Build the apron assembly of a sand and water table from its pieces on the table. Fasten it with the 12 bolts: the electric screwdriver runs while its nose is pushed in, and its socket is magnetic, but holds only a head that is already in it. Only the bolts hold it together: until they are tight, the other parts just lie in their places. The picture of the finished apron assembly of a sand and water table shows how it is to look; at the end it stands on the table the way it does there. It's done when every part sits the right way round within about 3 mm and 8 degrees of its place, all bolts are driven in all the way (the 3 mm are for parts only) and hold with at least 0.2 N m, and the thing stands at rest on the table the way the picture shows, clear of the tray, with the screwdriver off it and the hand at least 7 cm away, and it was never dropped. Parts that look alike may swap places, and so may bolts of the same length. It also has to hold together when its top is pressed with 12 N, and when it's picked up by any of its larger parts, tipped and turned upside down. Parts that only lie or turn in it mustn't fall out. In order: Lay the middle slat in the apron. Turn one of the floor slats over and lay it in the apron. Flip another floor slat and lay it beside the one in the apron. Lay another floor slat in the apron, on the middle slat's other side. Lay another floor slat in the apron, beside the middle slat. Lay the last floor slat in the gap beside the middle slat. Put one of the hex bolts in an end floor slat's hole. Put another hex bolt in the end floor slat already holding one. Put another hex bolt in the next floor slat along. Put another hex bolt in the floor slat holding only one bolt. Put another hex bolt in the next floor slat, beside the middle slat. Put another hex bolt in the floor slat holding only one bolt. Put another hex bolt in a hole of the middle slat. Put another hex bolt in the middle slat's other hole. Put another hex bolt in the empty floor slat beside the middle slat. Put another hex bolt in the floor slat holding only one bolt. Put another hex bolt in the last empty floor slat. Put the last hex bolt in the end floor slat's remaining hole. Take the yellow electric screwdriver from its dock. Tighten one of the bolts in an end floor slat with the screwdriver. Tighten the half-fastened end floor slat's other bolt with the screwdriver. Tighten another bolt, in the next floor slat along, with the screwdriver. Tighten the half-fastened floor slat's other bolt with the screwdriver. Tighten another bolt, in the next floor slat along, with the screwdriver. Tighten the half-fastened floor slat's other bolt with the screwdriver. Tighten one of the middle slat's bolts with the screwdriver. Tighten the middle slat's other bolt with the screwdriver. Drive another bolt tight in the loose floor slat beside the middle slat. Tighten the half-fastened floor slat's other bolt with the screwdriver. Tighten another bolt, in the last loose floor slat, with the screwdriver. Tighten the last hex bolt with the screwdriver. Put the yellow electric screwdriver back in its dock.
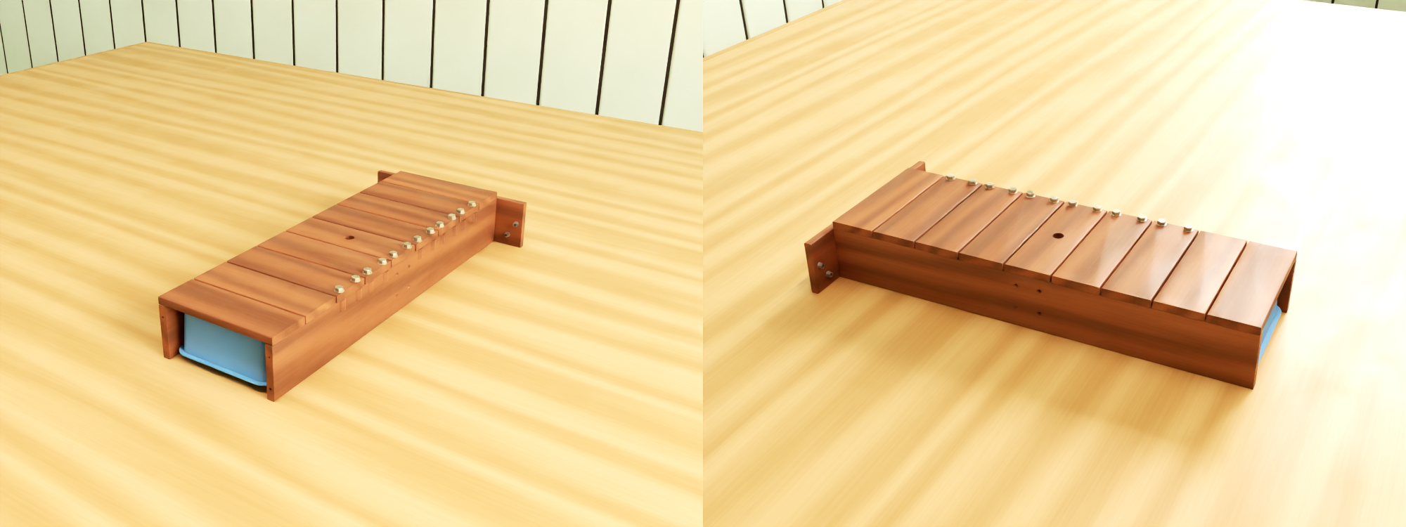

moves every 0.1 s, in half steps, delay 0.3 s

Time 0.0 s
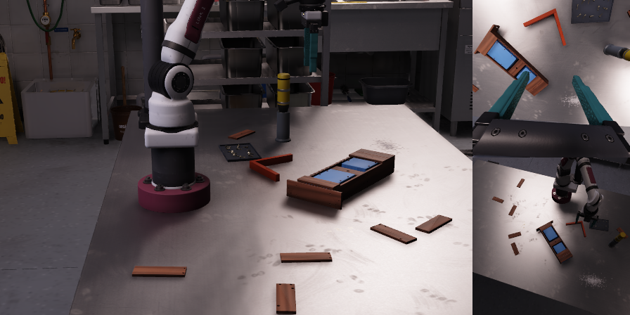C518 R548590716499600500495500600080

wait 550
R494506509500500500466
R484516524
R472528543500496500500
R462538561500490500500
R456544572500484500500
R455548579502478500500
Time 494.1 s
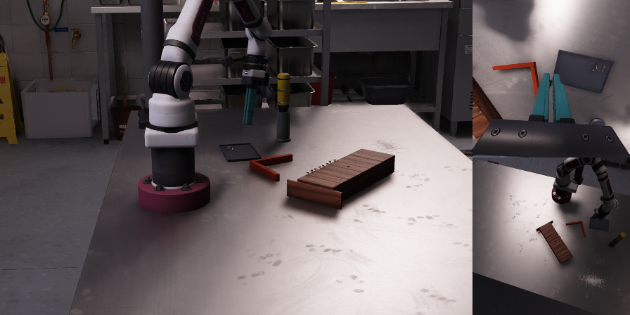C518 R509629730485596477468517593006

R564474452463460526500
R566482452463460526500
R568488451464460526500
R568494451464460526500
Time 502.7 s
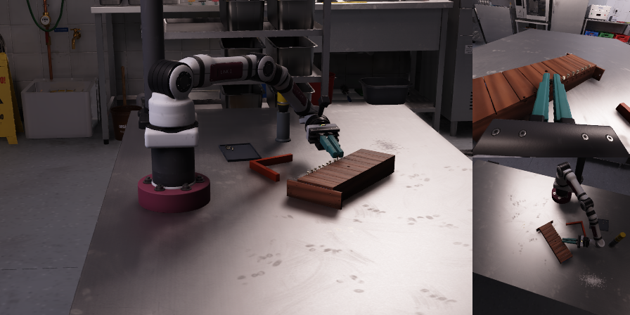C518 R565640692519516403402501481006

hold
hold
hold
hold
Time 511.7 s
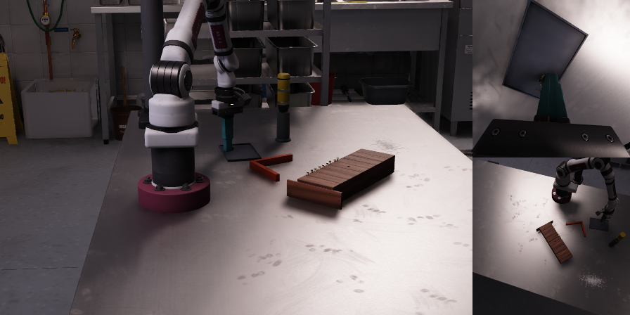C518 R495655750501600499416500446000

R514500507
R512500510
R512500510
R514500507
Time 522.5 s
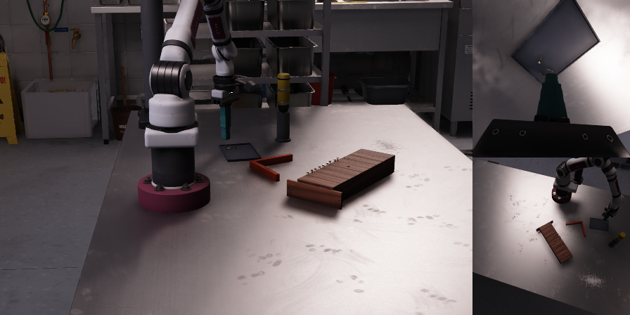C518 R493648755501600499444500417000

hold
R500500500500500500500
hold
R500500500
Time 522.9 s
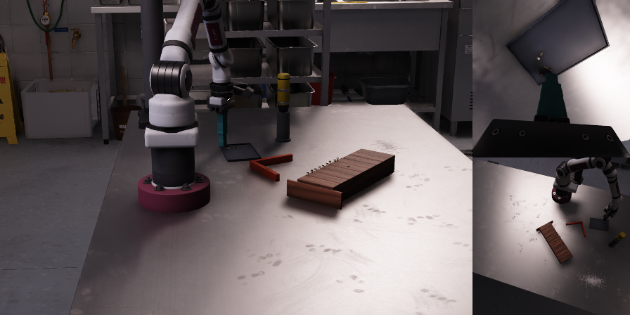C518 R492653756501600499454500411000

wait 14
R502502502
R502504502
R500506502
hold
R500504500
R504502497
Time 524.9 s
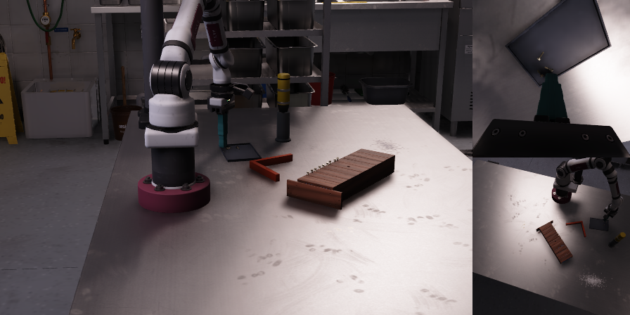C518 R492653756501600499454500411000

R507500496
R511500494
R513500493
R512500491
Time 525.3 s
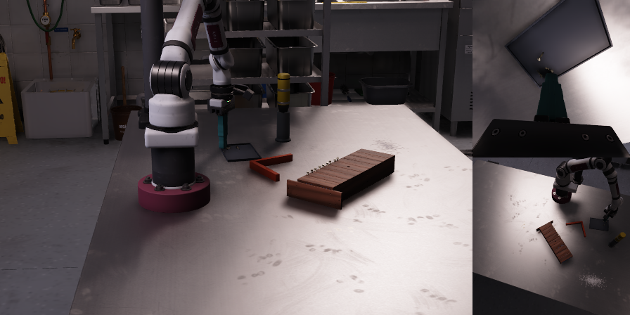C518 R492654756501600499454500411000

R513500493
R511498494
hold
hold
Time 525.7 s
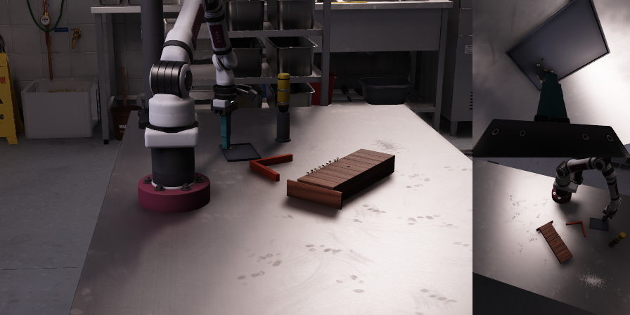C518 R494654755500600499454500411000

hold
hold
hold
hold
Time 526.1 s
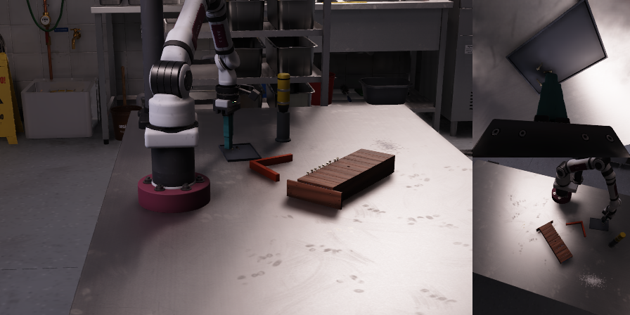C518 R496654754501600499454500411000

hold
hold
hold
hold
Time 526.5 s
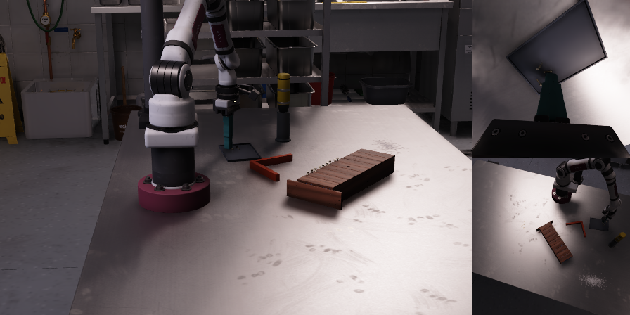C518 R496654754501600499454500411000

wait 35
R500498500
R500486500500504500500
R500474500500512500514
R500474500500528500512
R502478500500548500500
R504480499500568500500
R505480497500582502500
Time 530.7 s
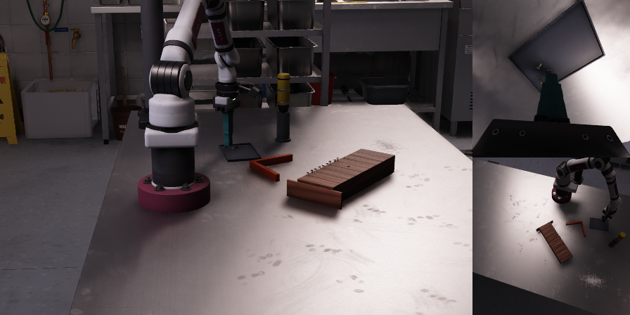C518 R496651754501600499451500413000

R509490492498588502500
R512502489498588500500
R511512492500586500500
R507518493500580500500
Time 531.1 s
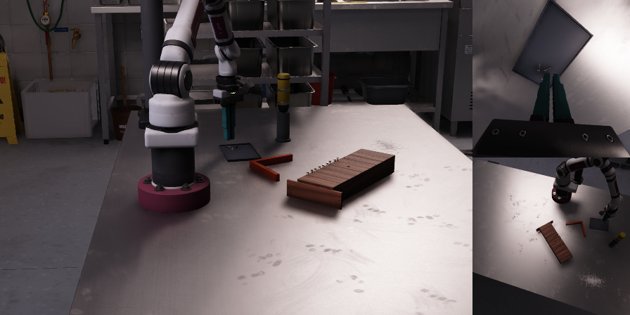C518 R496647753500600500418500443012

R504522497500564500500
R502522500500546500500
R500520502500524500500
R500518500
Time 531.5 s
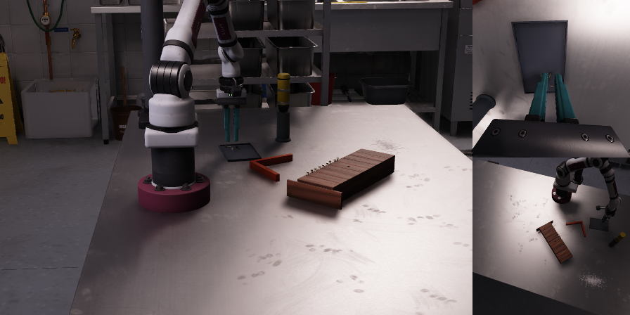C518 R498649751500600499400500500012

hold
R500504500
hold
hold
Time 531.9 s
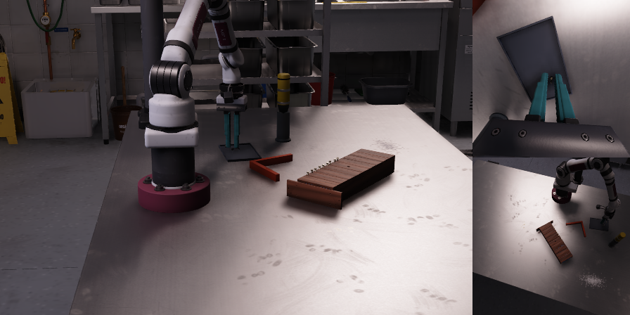C518 R498653751500600499402500521012

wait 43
R498502498
R498508498
R500512500
R502510500
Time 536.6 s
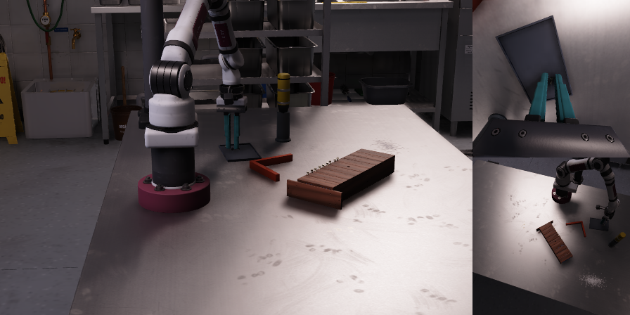C518 R498653751500600499402500521012

R500506500500500500488
hold
hold
hold
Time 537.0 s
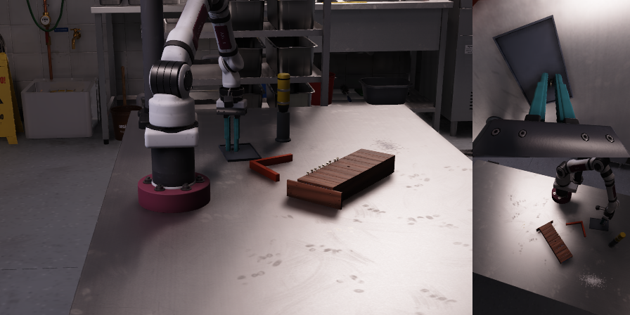C518 R498655751500600499402500521012

hold
R500488500
R500466500
R502436500496500499500
R504414497492498500500
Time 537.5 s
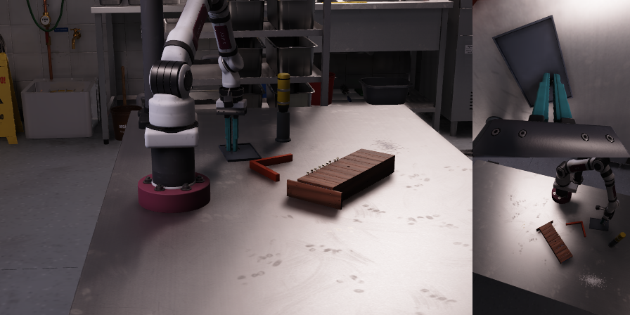C518 R498655751500600499402500521006

R507402493484496499500
R512400487476494501500
R521400483469492500500
R530402477463490499500
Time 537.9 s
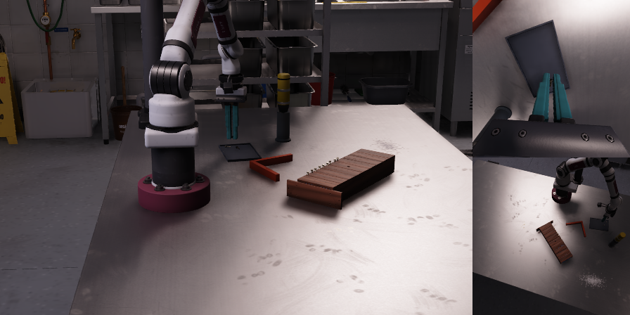C518 R498644751500600497402501520006

R542412467461488498500
R554422456459488498500
R564438446457490499500
R571450438457490499500
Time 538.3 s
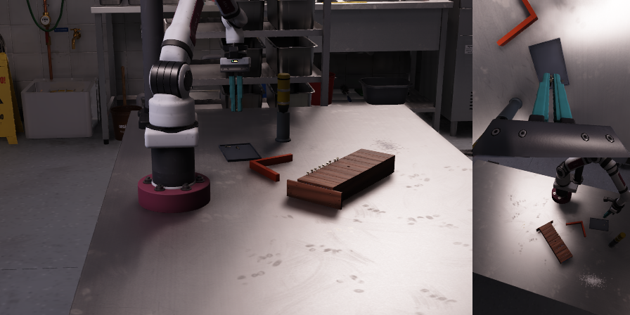C518 R503623748501598478401504514006

R576464433457488499500
R580474432456488497500
R582482430458488496500
R583488428459488498500
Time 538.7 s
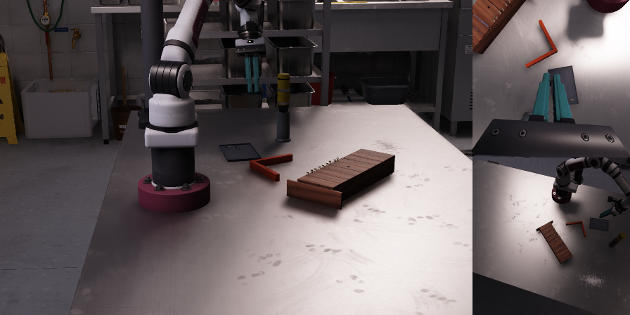C518 R515609738504588453400508505006

R585496429459488498500
R584504434456488497500
R584510434456486497500
R582516432459486498500
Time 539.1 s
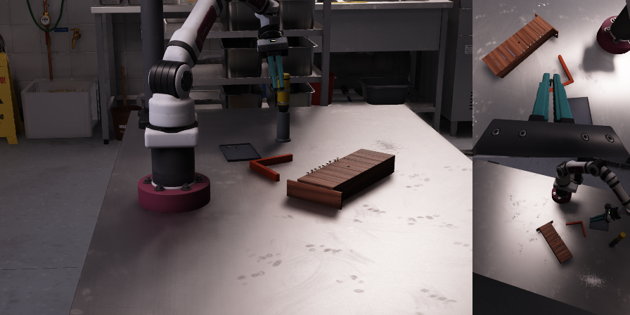C518 R532605724510572431401509495006

R580528432459488498500
R575542436461488498500
R568558443463488497500
R561570451467488499500
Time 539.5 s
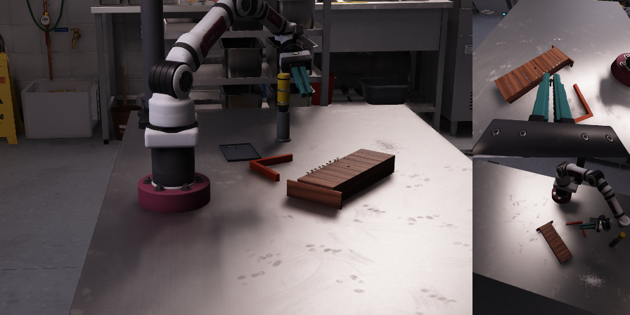C518 R549606711517549415401507485006

R549582461473490499500
R535592470480492500500
R521588483488494500500
R511574492
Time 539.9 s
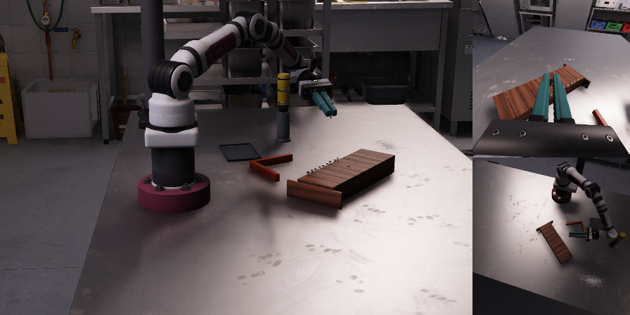C518 R563617699523525406403503477006

R505554497498496500500
R502536500
R500520500
R500508500
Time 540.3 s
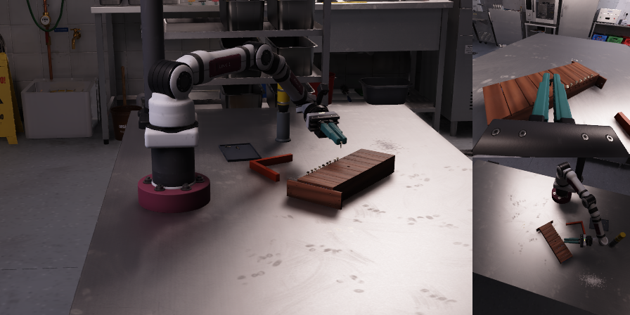C518 R568634695526515405404501474006

hold
hold
hold
hold
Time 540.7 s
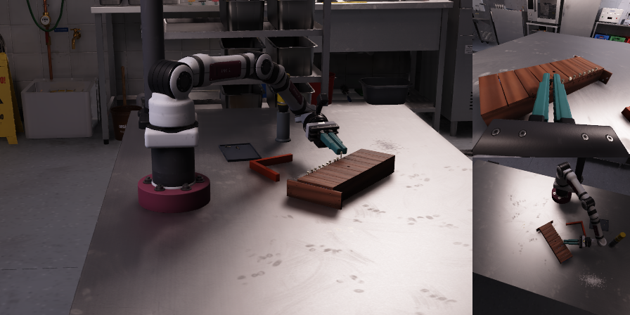C518 R568639695528515405404501472006

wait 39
R502502502
R502504502
hold
R500504500
R500506500
hold
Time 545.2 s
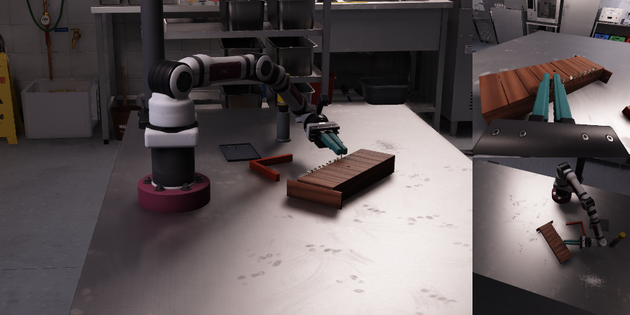C518 R568639695527515405404501472006

R500502500
hold
hold
hold
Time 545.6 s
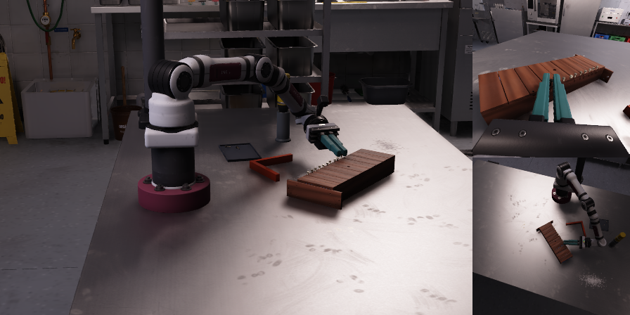C518 R568640695527515405404501472006

hold
hold
hold
hold
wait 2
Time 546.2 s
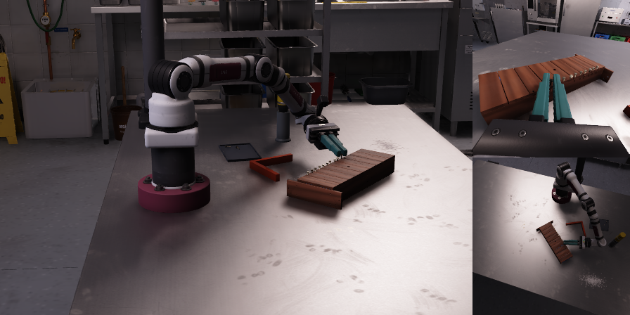C518 R568640695527515405404501472006

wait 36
R500502500
R500504502
R500506502
R500506502500500500514
R500504500500500500506
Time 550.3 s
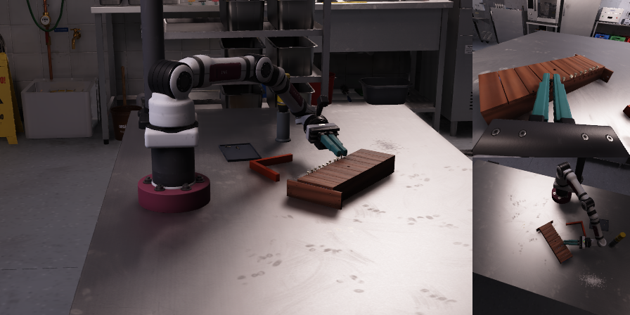C518 R568640695527515405404501472006

hold
hold
R500498500
R500482500
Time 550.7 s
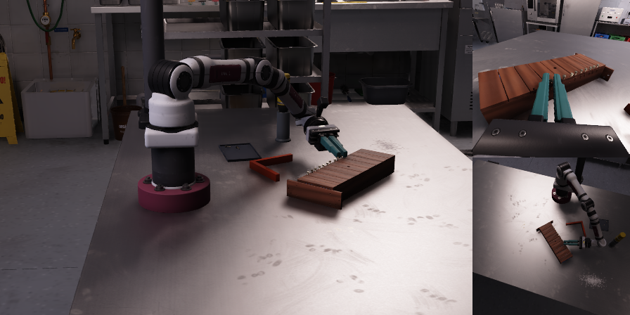C518 R568641696527515405404501472012

R502462500500500498500
R496436503505500493500
R491418508510502488500
R479408519520506478500
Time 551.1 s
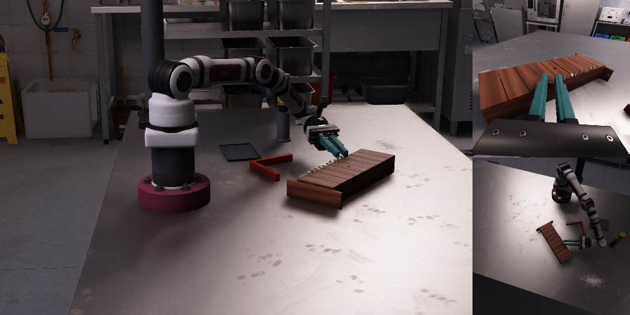C518 R568640696527515405404501472012

R469406529528510468500
R456416542538516457500
R447428550545520450500
R440442555546526448500
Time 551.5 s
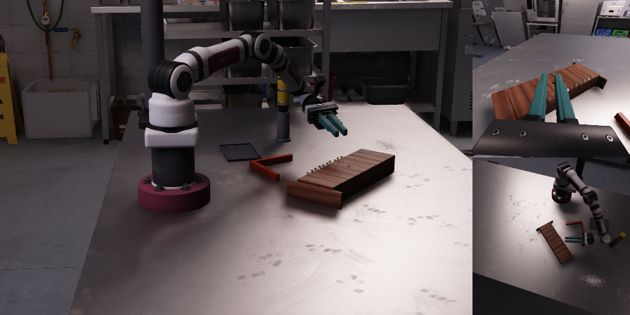C518 R567625697528520406404511474012

R439456560549530449500
R435470562549534449500
R432480565549536451500
R428488568548540453500
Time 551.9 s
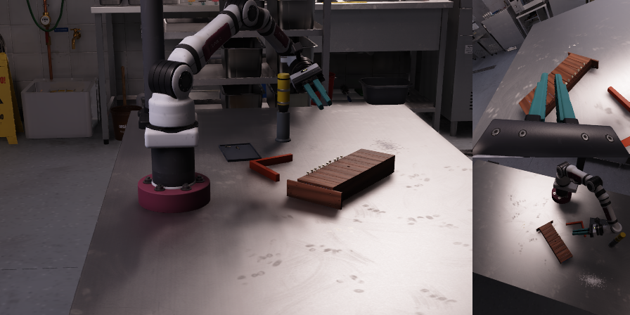C518 R556609706527539412412547494012

R429494570548544457500
R429498570547548460500
R429500570547550462500
R431506569548552464500
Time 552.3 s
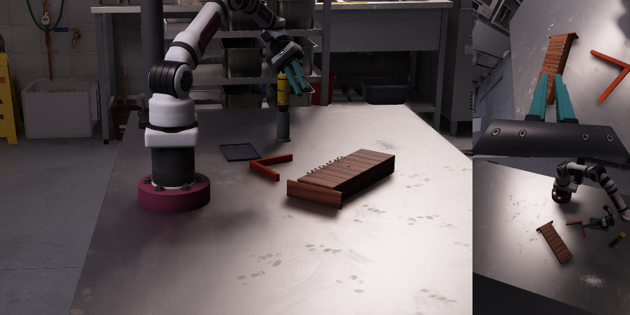C518 R542605719524559423436569533012

R428512568546554468500
R430520568545556470500
R430528566546560474500
R433540561545562479500
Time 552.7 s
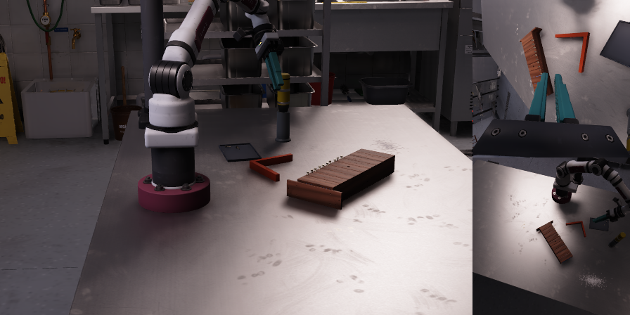C518 R528605733520576438473565571012

R436550556543564481500
R445562550544564485500
R452574545542566487500
R461584539541566492500
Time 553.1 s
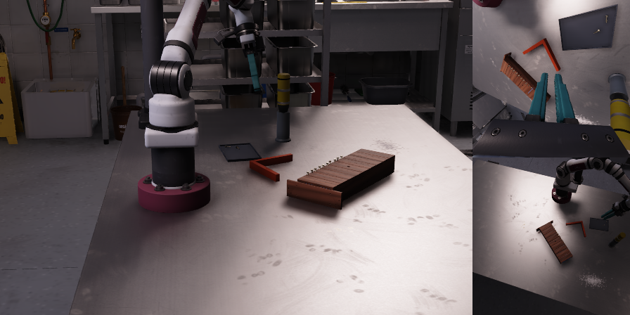C518 R513611745515589457517541590012

R466592534538562496500
R477598525533552499500
R485600517525540501500
R492590510516526501500
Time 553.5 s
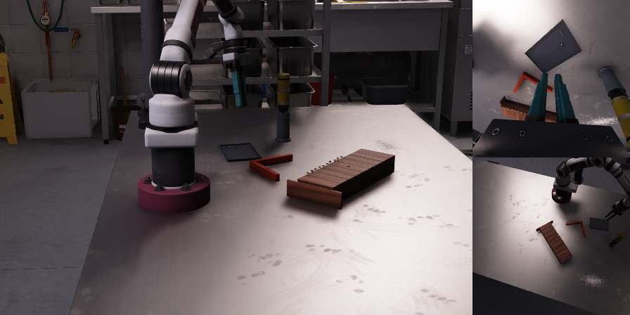C518 R503626754510597478560512579012

R497572507508514500500
R500550502504506501500
R502532500
R500518500
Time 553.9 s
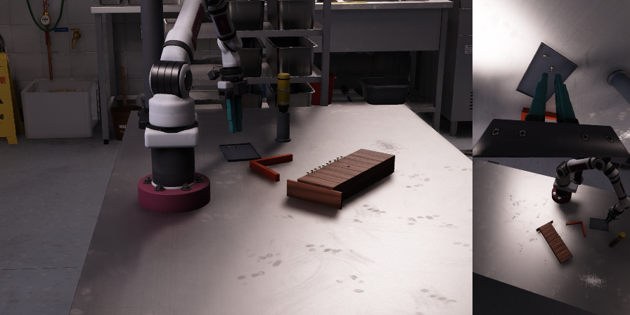C518 R500645758506599492580500560012

hold
hold
hold
hold
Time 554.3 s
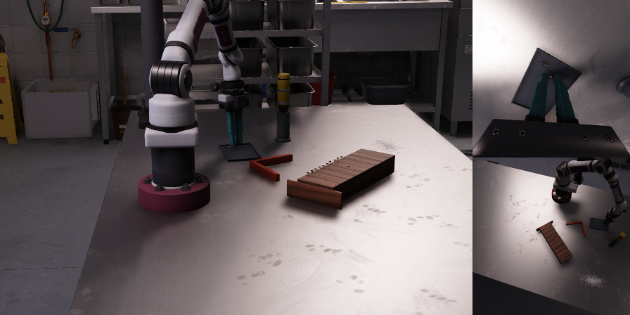C518 R500653758505600493582500558012

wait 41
R502502500500506500500
R502506500500512500500
R502510498500510500500
R502512498
R502510500
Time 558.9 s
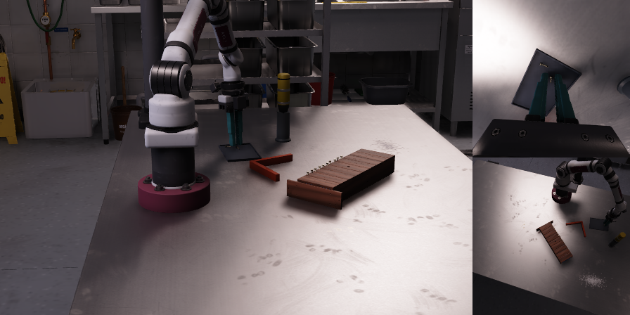C518 R500653758505600493583500556012

R500506502502500500488
hold
hold
hold
